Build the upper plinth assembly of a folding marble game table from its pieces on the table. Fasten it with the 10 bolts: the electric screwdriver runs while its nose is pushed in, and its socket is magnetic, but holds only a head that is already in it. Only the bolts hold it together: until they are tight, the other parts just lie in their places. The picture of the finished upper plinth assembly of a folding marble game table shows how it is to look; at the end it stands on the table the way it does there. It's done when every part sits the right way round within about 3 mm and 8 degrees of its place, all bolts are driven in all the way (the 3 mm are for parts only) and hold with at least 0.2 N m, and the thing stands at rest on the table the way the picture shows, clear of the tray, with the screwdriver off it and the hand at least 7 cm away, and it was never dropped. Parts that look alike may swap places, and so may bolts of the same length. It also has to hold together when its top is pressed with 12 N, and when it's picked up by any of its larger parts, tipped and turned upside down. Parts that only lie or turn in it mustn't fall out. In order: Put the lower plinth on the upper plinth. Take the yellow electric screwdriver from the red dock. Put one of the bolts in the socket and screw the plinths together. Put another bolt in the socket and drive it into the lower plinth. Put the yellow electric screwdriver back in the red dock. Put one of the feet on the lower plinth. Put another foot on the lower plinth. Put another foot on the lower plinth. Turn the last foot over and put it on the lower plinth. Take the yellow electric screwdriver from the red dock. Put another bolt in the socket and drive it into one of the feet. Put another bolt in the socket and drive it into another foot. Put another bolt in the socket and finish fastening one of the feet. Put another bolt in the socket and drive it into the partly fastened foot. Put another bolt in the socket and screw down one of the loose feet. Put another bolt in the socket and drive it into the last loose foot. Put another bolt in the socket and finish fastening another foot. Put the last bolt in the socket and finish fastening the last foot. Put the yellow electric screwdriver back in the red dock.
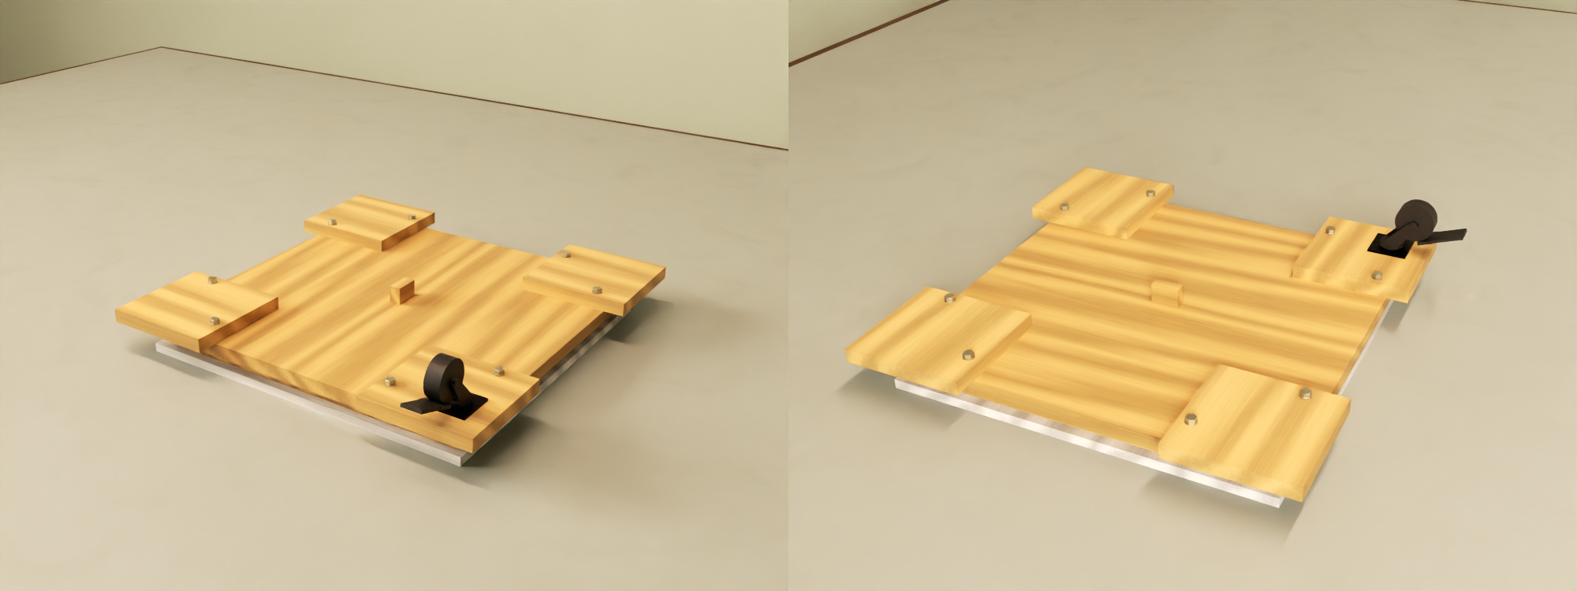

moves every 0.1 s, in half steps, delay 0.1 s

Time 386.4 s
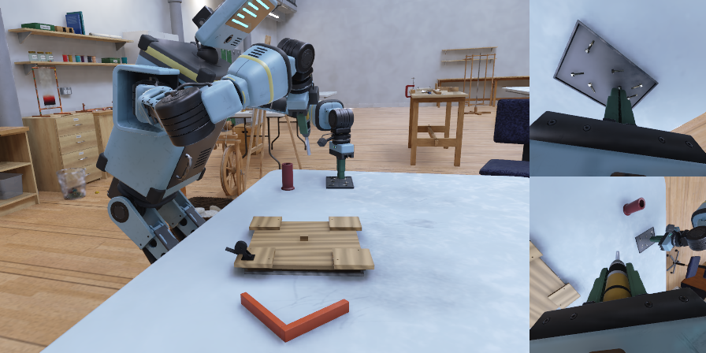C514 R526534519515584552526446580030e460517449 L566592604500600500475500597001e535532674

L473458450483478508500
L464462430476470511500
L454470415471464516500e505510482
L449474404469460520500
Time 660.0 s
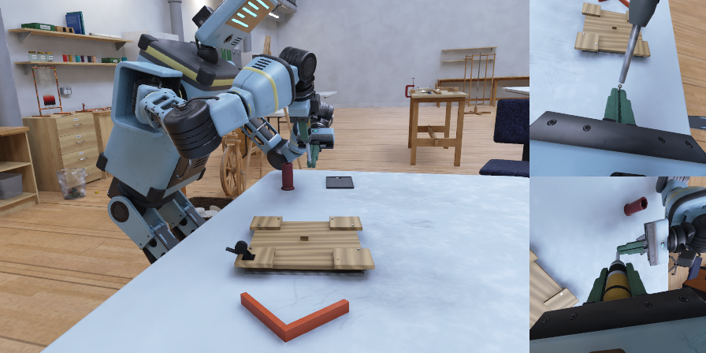C514 R527539522514584552526446580030e462524452 L531565537477565427405500530001e514574633

hold
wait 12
R500500500
R502504502
R501508506
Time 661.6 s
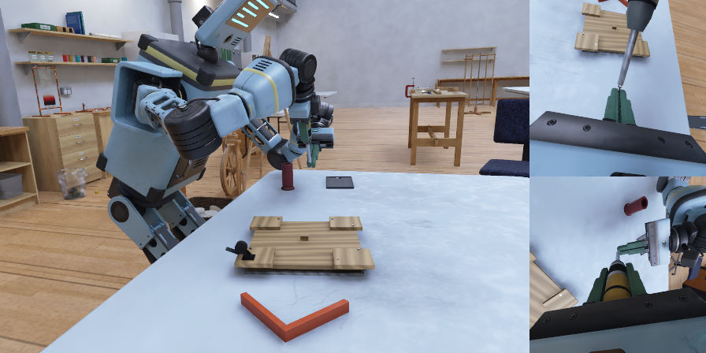C514 R527540522514584552526446580030e462524452 L531565538477565427405500530001e514574633

R503510508
R501510506
hold
R499506504
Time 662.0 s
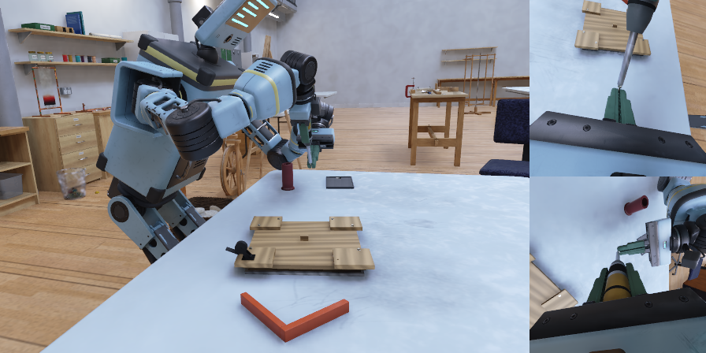C514 R527541523514584552526446580030e463525452 L532566538477565428405500530001e514574634

R501506506
R501508506
hold
R499508504
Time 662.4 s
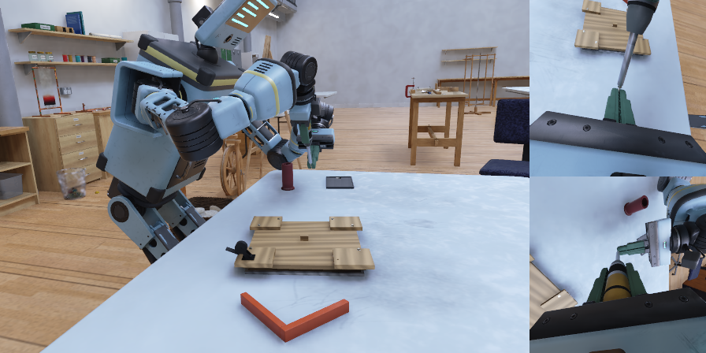C514 R527541523514584552526446580030e463525452 L532566538477566428405500530001e514574634

R501508506
hold
hold
R499508504
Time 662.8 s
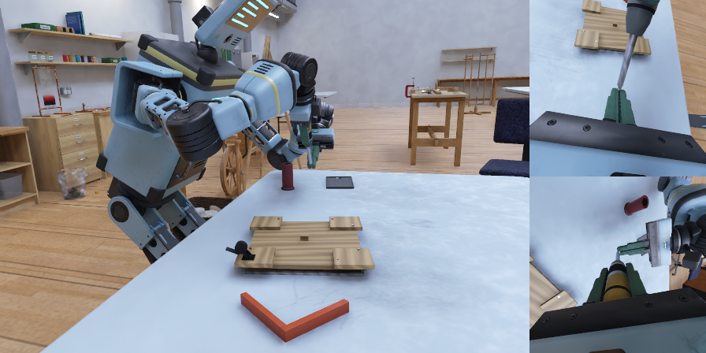C514 R527542523513584552526446580030e463525452 L532566538477566428405500530001e514574634

R499510504
hold
R501508504
hold
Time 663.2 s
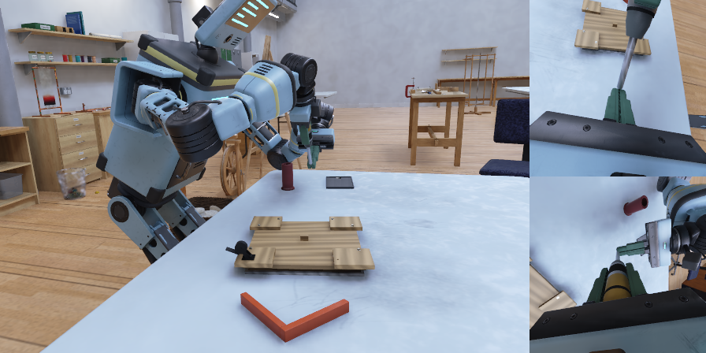C514 R527542524514584553526446580030e463526452 L531566538477566428405500530001e514574634

hold
hold
hold
hold
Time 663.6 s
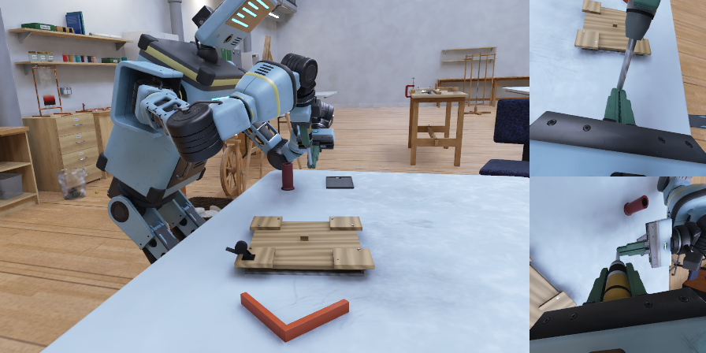C514 R527542524514584552526446580030e463526452 L532566538477566428405500530001e514574634

Re513548520
R500504502
R498500500
R497496495498500500500 L497494495496500499514
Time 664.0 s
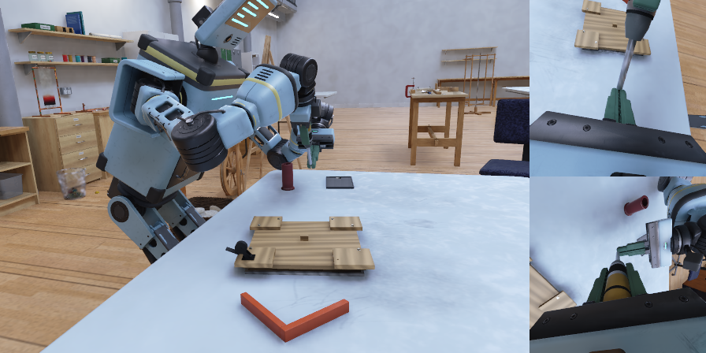C514 R527542524514584552526446580030e465532455 L532566538477566428405500530001e514574634

R498498498 L497496495498500500510
hold
hold
R500498500 L500498500
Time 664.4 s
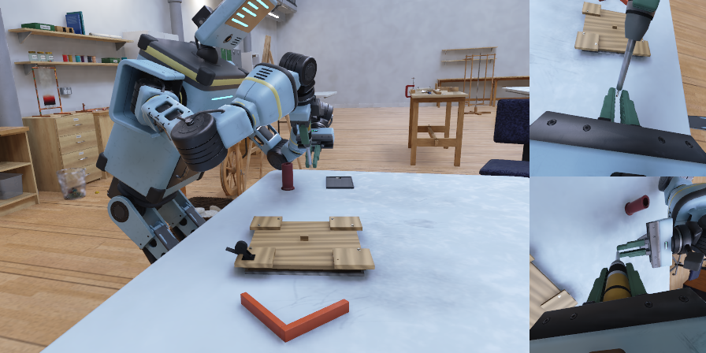C514 R527542523514585551526447581030e465531455 L531565537478565427405500530010e514574633

R498492498 L500498502
R495488489500502500500 L501496504
R492486475498504502500 L503494510498502500500
R486486458495506505500 L505490519499506494500
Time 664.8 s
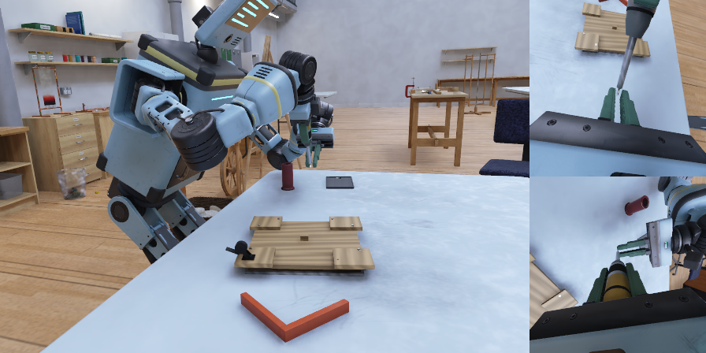C514 R527541523514585551526447581030e464531454 L531565538477565427405500530010e514574633

R479486436493508507500 L510490528498516484500
R473492417488510510500 L513490536498528471500
R470500401486514512500 L514498540496540457500
R468506396484516514500 L516506543496552445500
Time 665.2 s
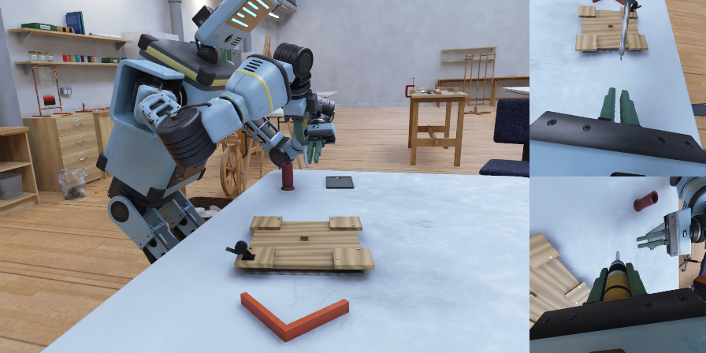C514 R523538510512588546533453582030e458527450 L533563543477567429409512541010e517572637

R469510395484516514500 L520510545495560439500
R471510395484516512500 L522512546495566437505
R469510395482516512500 L520514545497568439500
R467508394482516512500e452478483 L518514545497570439497
